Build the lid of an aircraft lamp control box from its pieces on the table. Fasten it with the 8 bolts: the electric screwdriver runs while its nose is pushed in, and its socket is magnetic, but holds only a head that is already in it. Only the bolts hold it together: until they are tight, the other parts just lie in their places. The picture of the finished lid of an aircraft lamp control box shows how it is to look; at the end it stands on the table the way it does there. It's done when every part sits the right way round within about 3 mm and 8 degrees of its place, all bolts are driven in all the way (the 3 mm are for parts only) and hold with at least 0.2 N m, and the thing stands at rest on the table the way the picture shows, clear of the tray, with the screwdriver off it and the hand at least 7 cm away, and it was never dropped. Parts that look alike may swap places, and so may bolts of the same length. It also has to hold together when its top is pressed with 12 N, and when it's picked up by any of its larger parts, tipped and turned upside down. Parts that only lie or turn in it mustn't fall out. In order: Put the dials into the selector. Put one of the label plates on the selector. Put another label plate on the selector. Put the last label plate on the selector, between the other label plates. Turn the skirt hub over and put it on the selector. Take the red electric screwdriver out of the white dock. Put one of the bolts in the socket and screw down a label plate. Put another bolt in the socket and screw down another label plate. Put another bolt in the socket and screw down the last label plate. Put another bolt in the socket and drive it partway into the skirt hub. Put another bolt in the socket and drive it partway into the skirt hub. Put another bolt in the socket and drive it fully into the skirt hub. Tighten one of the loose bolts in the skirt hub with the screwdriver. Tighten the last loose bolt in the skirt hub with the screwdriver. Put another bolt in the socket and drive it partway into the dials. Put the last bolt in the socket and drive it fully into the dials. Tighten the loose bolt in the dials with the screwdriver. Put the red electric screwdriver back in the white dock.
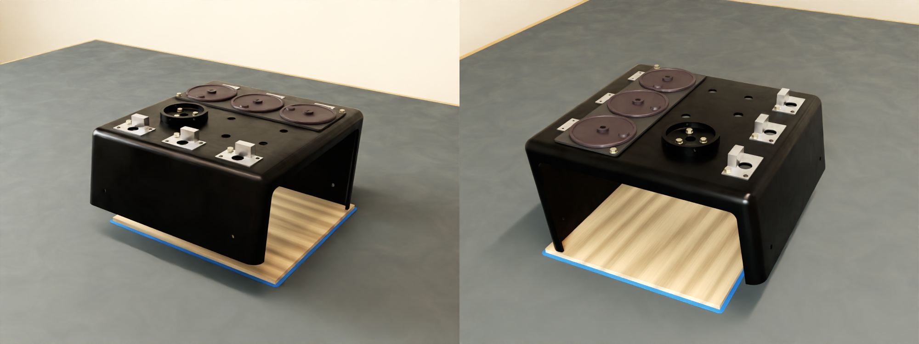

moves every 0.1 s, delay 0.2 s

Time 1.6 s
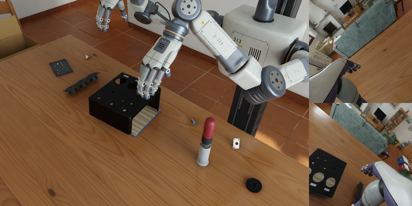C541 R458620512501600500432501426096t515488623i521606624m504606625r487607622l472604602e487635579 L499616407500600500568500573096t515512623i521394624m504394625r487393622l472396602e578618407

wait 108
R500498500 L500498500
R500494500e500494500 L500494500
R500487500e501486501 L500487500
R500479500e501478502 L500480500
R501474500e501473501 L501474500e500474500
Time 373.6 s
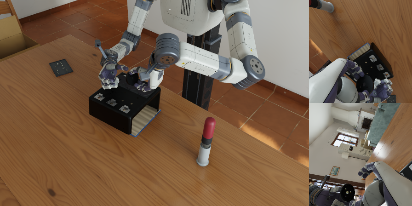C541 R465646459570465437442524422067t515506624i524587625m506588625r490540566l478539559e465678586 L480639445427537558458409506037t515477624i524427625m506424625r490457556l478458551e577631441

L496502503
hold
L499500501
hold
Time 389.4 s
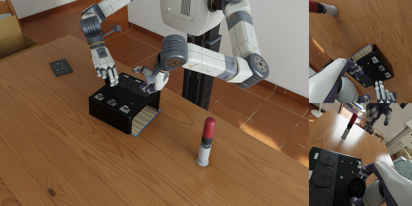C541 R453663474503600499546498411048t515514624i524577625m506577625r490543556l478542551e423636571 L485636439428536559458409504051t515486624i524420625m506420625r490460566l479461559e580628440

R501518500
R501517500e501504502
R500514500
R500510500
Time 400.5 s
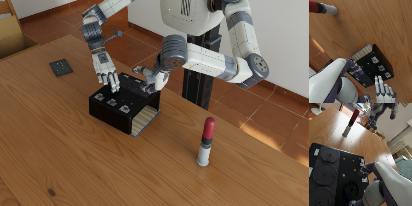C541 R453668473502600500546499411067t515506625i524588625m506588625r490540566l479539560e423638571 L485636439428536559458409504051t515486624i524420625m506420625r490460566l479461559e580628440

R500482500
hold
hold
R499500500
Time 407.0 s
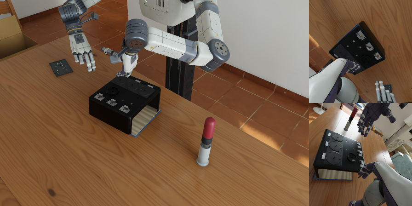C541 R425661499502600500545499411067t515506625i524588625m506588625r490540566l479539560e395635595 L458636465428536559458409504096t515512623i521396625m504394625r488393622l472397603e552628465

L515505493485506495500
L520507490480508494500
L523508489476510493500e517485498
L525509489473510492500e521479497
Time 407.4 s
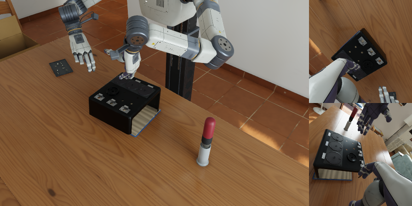C541 R425661499502600501545500411067t515506625i524588625m506588625r490540566l479539560e395635595 L462638463432546557455412518096t515512623i521396625m504394625r488393622l472397603e556624464

L526510489473511492500
L525510489475512491500
L524509489476513490500
L523510489478514488500
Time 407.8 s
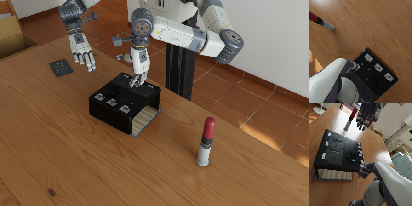C541 R425661499502600500545499411067t515506625i524588625m506588625r490540566l479539560e395635595 L472643458446571545452430553096t515512623i521396625m504394625r488393622l472397603e563617463

L522510490480516486500
L521510490481517485500
L521510490482517484500
L521510490482517484500e509493501
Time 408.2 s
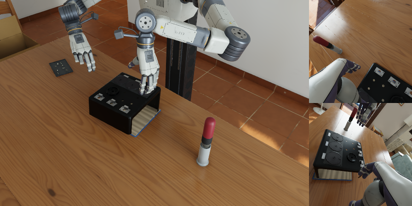C541 R425661499502600500545499411067t515506625i524588625m506588625r490540566l479539560e395635595 L483647453467590528457459581096t515512623i521396625m504394625r488393622l472397603e568615463

L521510491482517484500
L520510491483518484500
L520511492484518483500
L520512492485518482500
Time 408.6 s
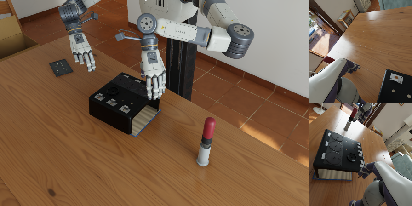C541 R425660499502600500545499411067t515506625i524588625m506588625r490540566l479539560e395634595 L493652448493599508474490596096t515512623i521396625m504394625r488393622l472397603e572612464

L520512492486518482500
L520511491488518481500
L520511491488518480500
L520512492489518480500
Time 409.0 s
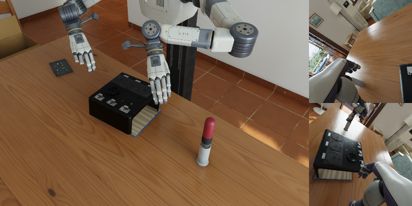C541 R425661499502600500545499411067t515506625i524588625m506588625r490540566l479539560e395634595 L502656443517597486500515599096t515512623i521396625m504394625r488393622l472397603e576612465

L520512493489518480500
L520512493489518480500
L521512492488518479500
L521512492489518479500
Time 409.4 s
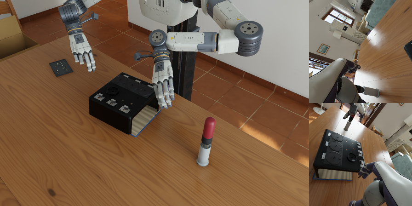C541 R425661499502600500545499411067t515506625i524588625m506588625r490540566l479539560e395634595 L511660439537585463531526591096t515512623i521396625m504394625r488393622l472397603e582612467

L521513491489518479500
L521513491490517479500
L521513491490517479500
L522513492490517478500
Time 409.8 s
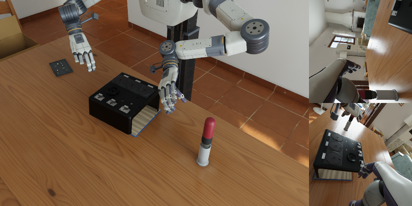C541 R425661499502600500545499411067t515506625i524588625m506588625r490540566l479539560e395634595 L520664435547564440561525575096t515512623i521396625m504394625r488393622l472397603e590612470

L523513492490517478500
L523513491490517478500
L523512491490517478500
L522511491491516480500
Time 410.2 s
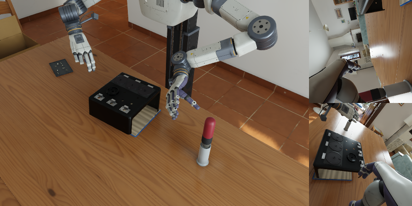C541 R425661499502600500545499411067t515506625i524588625m506588625r490540566l479539560e395634595 L529669430547540421583512555096t515512623i521396625m504394625r488393622l472397603e598610475

L520511492492514482500
L515508494494511487500
L510506496496507491500
L505503498498504495500
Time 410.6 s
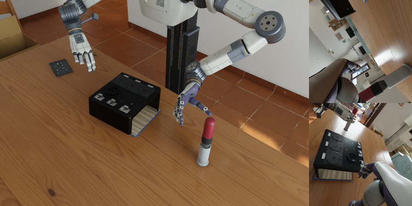C541 R425661499502600500545499411067t515506625i524588625m506588625r490540566l479539560e395634595 L537672426535516408593492535096t515512623i521396625m504394625r488393622l472397603e605608480

hold
hold
hold
hold
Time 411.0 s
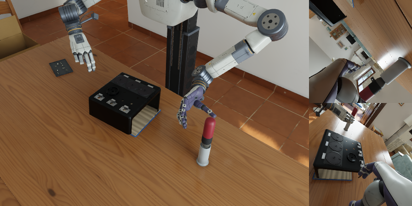C541 R425661499502600500545499411067t515506625i524588625m506588625r490540566l479539560e395634595 L540674425530509405595485528096t515512623i521396625m504394625r488393622l472397603e607607482

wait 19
L501500497
L502500493
L503501486
L505501479
L506502473
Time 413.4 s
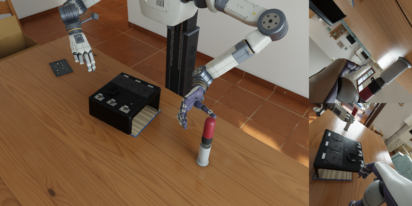C541 R425661499502600500545499411067t515506625i524588625m506588625r490540566l479539560e395634595 L540674424530510405595485528096t515512623i521396625m504394625r488393622l472397603e608606482

L508502469
L508502468
L508502469
L508502471
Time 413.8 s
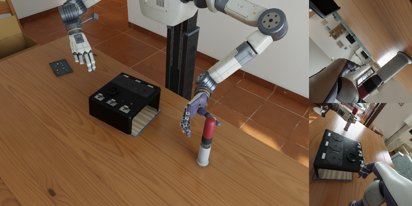C541 R425661499502600500545499411067t515506625i524588625m506588625r490540566l479539560e395634595 L542674414530509405595485528096t515512623i521396625m504394625r488393622l472397603e607606482

L509502472
L509502473
L508502475
L506502479
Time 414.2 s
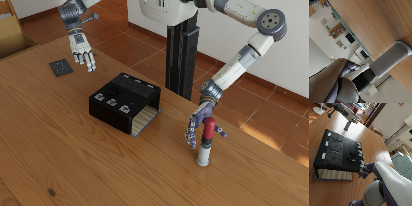C541 R425661499502600500545499411067t515506625i524588625m506588625r490540566l479539560e395634595 L546675401530509405595485528096t515512623i521396625m504394625r488393622l472397603e606607481

L505501484
L504501488
L503501492
L502501495
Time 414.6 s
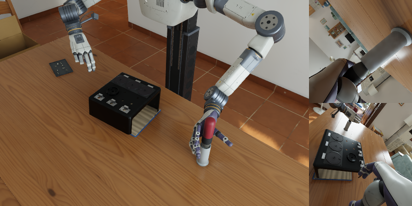C541 R425661499502600500545499411067t515506625i524588625m506588625r490540566l479539560e395634595 L549676392530509405595485528096t515512623i521396625m504394625r488393622l472397603e605608480

L502501496
hold
hold
hold
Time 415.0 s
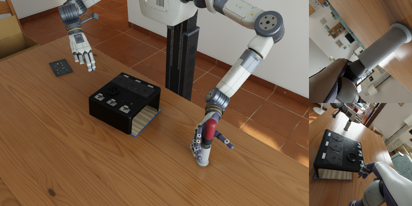C541 R425660499502600500545499411067t515506625i524588625m506588625r490540566l479539560e395634595 L549676390530510405595485528096t515512623i521396625m504394625r488393622l472397603e604608479

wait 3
Lt500499500i500499500
Lt503493502i500518503m500508500r500502500
Lt508467504i500552490m501537494r500525501l500508504
Lt516447496i499564461m501563465r501561481l503539505
Lt514438484i500539440m501554444r502566449l506564483
Lt511454480i500510450m501527452r503539442l506556452
Lt506473484i500495478m500504472r501509458l501526448
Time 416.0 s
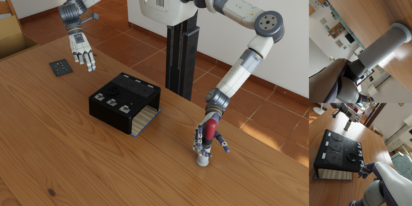C541 R425660499502600500545499411067t515506625i524588625m506588625r490540566l479539560e395634595 L550676390530510405595485528029t523485627i521448614m505433617r487423621l473410609e604608479

L500502497500499500500t504481486i500498490m500500487r500499482l500501469
Lt502483487i500498488m500499487r500498483l500497481
Lt502484488i500497487m500499486r500497482l500496480
Lt501485490i500497486m500498485r500496480l500495479
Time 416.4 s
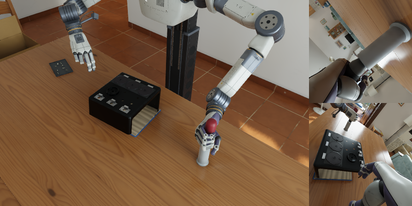C541 R425660499502600500545499411067t515506625i524588625m506588625r490540566l479539560e395634595 L550676390529511405595484528000t533448610i520461576m505461576r490465575l478466573e604608479

L500500497t502485490i501496485m500498484r500495479l500494478
L500497497t502483489i501495485m501497483r500494478l500493477
L500492497t502482489i501494483m501496482r500493477l501493476
L500485497t502481489m501495481l500492477
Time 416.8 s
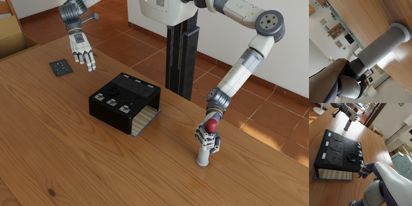C541 R425660499502600500545499411067t515506625i524588625m506588625r490540566l479539560e395634595 L550676390529511405595484527000t532446606i520461575m505461576r490465574l478466573e605608479

L499476498t502482490i500495483m500495480r499492476l500491474
L499468499m500494480r499492476
L500463501t502483490i500495482m500494479r499492475l500491473
L500459500t502485492l499489475
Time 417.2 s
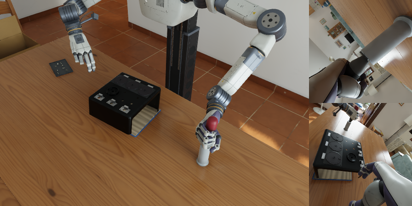C541 R425661499502600501545500411067t515506625i524588625m506588625r490540566l479539560e395634595 L550671389530510405595484528000t533444605i520461575m506461575r491466573l479467572e606606481

L499460500t502485492i501495481m500494478r500491475l500489474
L499463500t502485492m500493479
L498471500t502485492i500495480r499491474l499489473
L498480500m500493478r499491475
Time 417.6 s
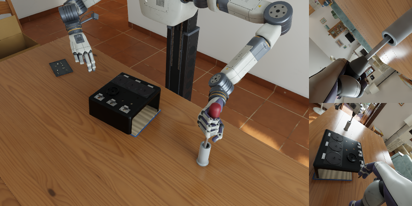C541 R426661499502600500545499411067t515506625i524588625m506588625r490540566l479539560e395634595 L550657390530509405594484528000t535443606i520462575m505463575r491468573l479469572e612601486

L500489500r499491474e504501505
Lt500485492i500494480m500493477
L500499501i500494479r499490475
Lm500493477
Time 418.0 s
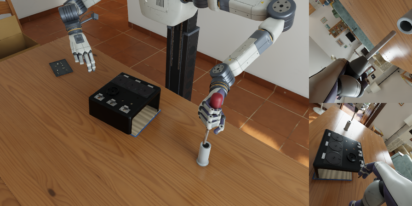C541 R425661499502600501545499411067t515506625i524588625m506588625r490540566l479539560e395635595 L550648389530509405594484529000t536444607i520463574m505463575r491468573l479471571e614600488

hold
Li501494478
Lt500484491
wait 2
Lt499484490
